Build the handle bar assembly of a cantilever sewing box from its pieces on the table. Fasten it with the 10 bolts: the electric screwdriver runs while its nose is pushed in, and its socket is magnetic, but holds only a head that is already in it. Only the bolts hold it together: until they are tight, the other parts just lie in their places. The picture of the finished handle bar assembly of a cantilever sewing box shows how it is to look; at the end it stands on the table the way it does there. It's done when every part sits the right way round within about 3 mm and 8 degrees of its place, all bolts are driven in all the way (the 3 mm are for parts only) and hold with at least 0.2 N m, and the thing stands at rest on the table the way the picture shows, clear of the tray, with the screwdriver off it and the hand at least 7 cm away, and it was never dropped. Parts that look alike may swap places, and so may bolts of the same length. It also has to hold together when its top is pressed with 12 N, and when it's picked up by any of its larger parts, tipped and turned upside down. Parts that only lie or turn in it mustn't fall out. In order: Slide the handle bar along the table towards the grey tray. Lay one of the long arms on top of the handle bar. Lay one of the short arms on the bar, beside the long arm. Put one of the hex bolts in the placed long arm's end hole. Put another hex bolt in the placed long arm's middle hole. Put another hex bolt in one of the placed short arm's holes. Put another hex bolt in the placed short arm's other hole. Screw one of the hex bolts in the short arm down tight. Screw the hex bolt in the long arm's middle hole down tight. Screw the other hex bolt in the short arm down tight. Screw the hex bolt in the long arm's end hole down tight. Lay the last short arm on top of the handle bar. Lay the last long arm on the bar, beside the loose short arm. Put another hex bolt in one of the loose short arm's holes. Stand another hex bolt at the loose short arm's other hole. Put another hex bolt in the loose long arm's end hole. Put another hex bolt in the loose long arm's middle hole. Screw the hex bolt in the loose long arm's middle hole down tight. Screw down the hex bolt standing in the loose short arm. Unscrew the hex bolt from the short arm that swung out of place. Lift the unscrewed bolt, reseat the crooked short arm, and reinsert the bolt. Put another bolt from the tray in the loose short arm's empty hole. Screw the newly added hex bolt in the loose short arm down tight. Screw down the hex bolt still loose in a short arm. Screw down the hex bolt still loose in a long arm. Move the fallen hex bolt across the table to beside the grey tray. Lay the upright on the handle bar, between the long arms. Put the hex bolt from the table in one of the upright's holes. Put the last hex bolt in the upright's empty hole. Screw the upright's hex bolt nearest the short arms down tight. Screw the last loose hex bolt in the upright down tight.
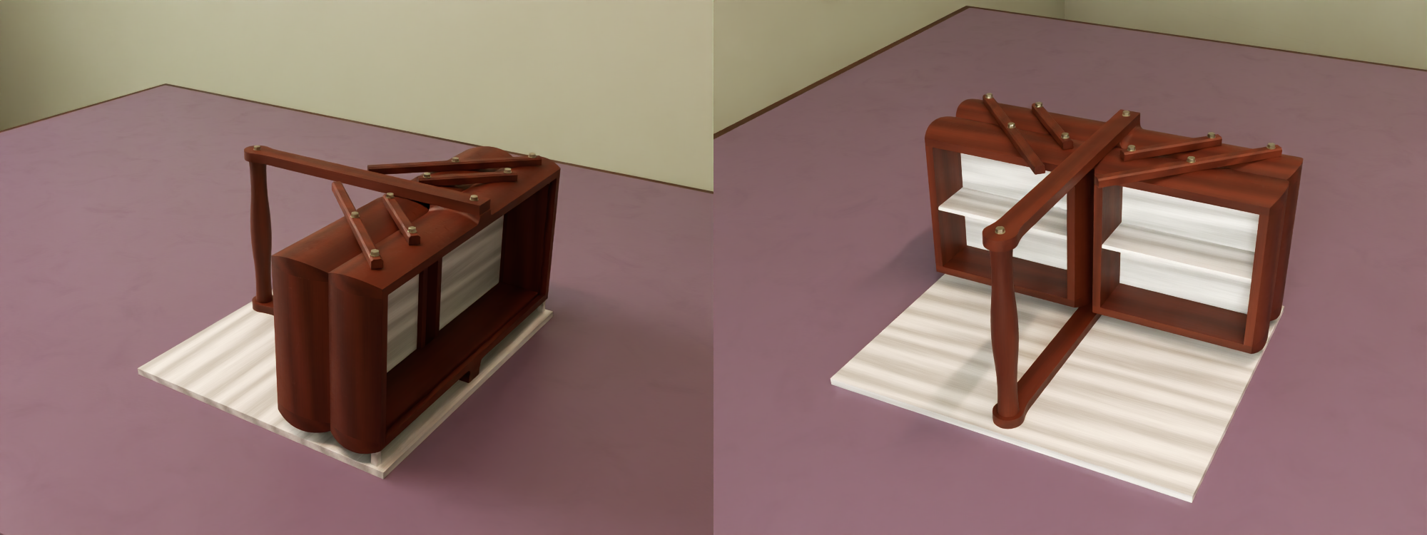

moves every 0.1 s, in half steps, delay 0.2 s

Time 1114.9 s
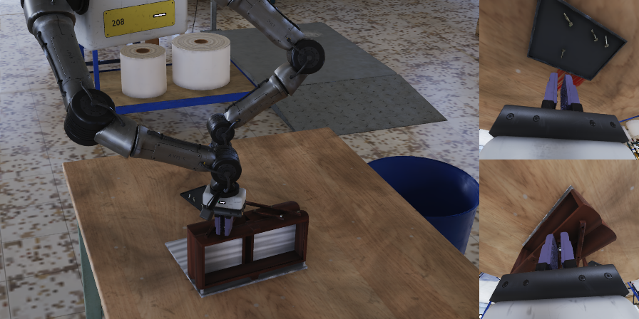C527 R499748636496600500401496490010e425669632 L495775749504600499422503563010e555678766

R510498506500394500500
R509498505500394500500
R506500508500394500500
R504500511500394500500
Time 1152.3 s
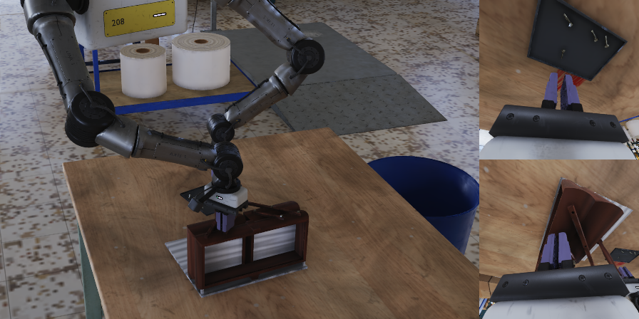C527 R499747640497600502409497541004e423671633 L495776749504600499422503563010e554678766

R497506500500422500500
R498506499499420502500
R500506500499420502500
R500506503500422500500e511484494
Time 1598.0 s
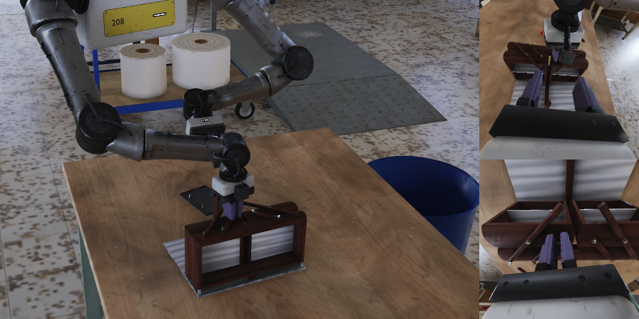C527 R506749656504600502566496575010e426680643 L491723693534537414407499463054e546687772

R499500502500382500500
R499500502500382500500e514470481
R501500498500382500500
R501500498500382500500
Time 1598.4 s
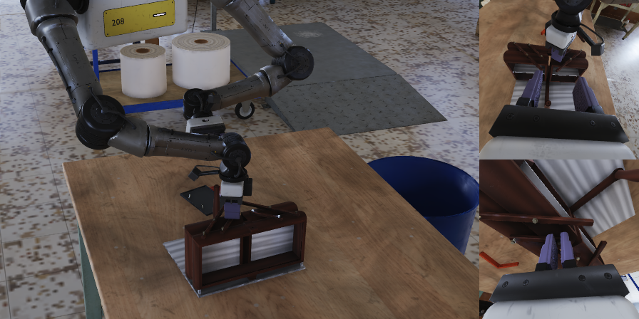C527 R505749657500600504473496596010e429675639 L491723693534537414407499463054e546687772

R502500501500382500500
R499500502500382500500
R500498500500382500500e515472489
R500498500500382500500
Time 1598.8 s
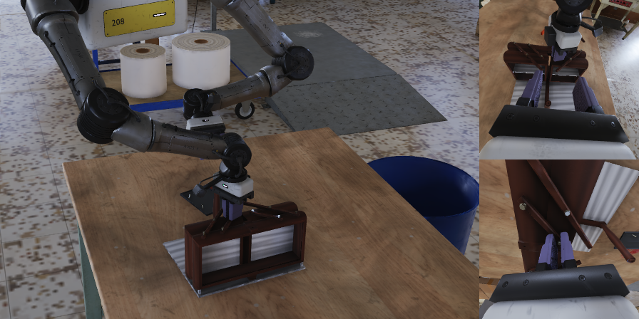C527 R503749657497600502408497539010e431670637 L491723693534537414407499463054e546687772

R500498500500382500500
R499500502500384500500
R500500500500382500500
R502500501500382500500e517476496
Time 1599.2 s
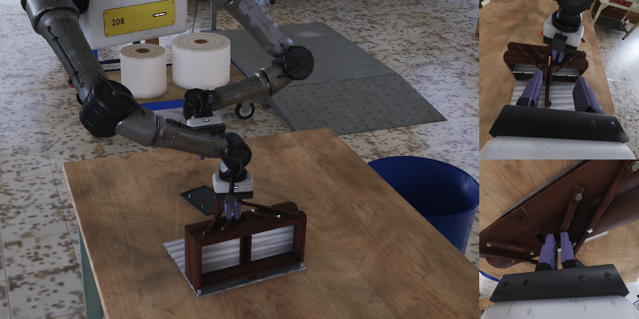C527 R502749655497600499411496454010e434665635 L491723693534537414407499463054e546687772

R502500501500382500500
R500500500500382500490
R498500499500382500500
R500500500500410500500
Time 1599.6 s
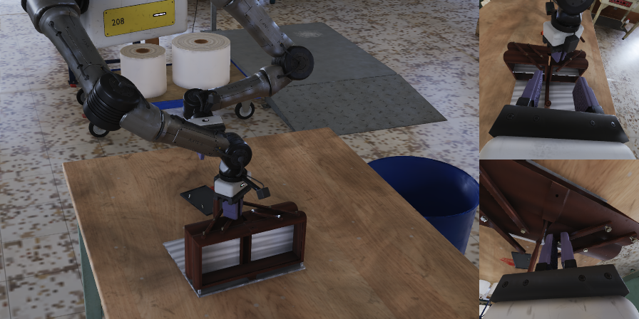C527 R503749654499600496480496402010e437660634 L491723693534537414407499463054e546687772

R502498501500456500500
hold
hold
hold
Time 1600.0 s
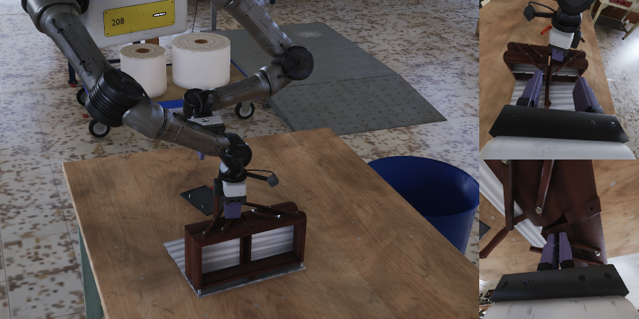C527 R504749653501600496521496402006e438659634 L491723693534537414407499463054e546687772

hold
hold
hold
hold
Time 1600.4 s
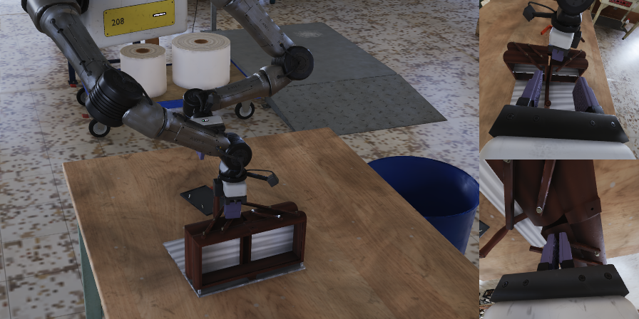C527 R504749653501600496521496402006e438659634 L491723693534537414407499463054e546687772

hold
hold
hold
R502500501500526500500e501498498
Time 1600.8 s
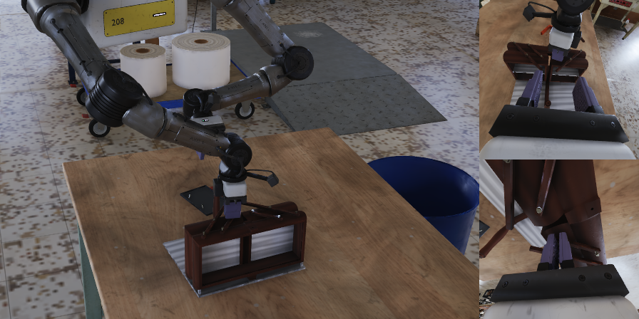C527 R504749653501600496521496402006e438659634 L491723693534537414407499463054e546687772

R502500501500574500500
R502500501500608500500
R502502501500618500500
R502502501501620498500e489516504
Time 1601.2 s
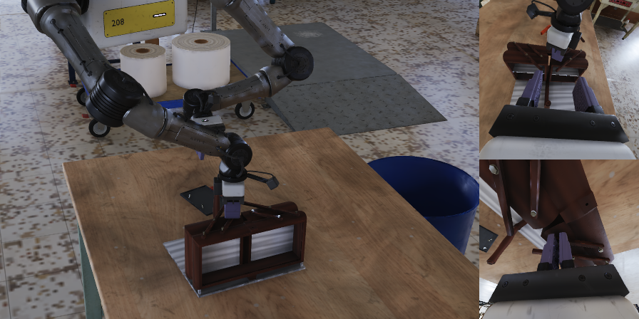C527 R503749654498600496475496403006e437661634 L491723693534537414407499463054e546687772

R502502501501620498500
R502502501500620500500
R502502501500622500500
R502500501501622498500
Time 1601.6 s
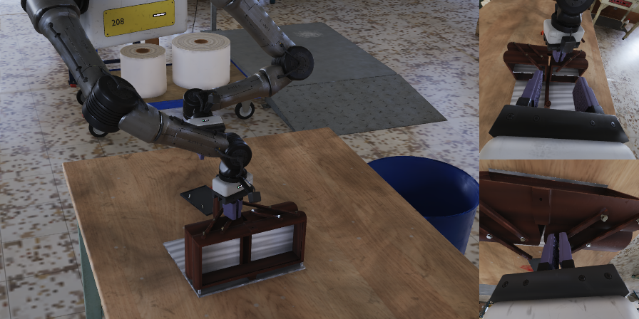C527 R502749655496600498414496449006e434665635 L491723693534537414407499463054e546687772

R500500500501620498500e488520505
R502500501501620498500
R502500501500620500500
R502502501500620500500
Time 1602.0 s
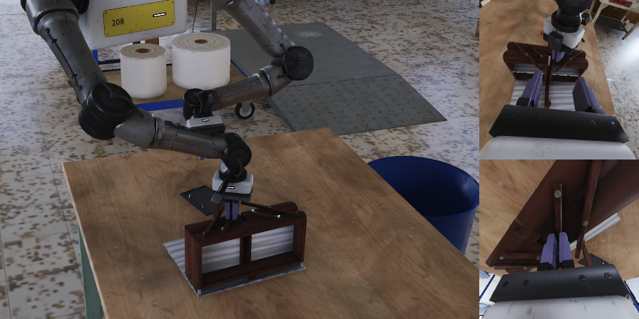C527 R503749657497600502407496536006e431669637 L491723693534537414407499463054e546687772

R503502500501620498500e488524511
R503502500501620498500
R503502500501620498500
R503502500500620500500
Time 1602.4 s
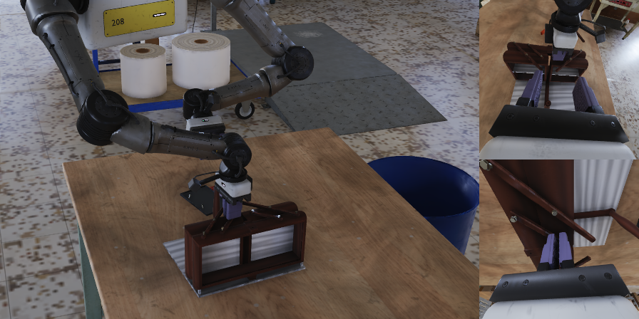C527 R505749657499600504470496595006e429675639 L491723693534537414407499463054e546687772

R503502500498620499500e488526519
R503502500498620499500
R503502500500620497500
R503502500500620497500
